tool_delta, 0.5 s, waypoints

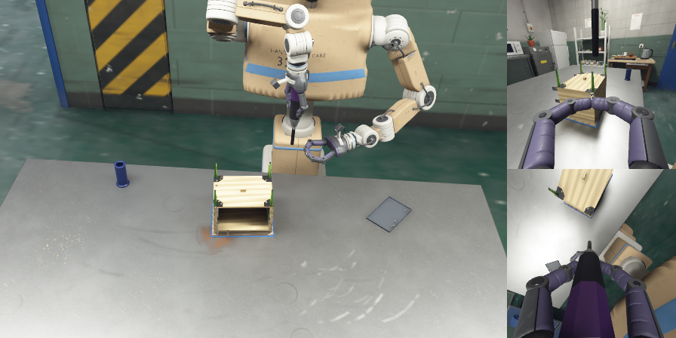R 159 1024 1437, 4 100 4, -46 -2 89, 26, tips 0 -25 145, 0 17 146. L 211 1216 1446, -92 6 -39, -39 -1 92, 0, tips 0 7 129, 0 -6 130. Base. Camera 1416, 2 66 75, 100 -3 0

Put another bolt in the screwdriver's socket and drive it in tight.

R500500499501500499485t500526489i500462477 L533510553499507501500t500498499i500504497 B500500500
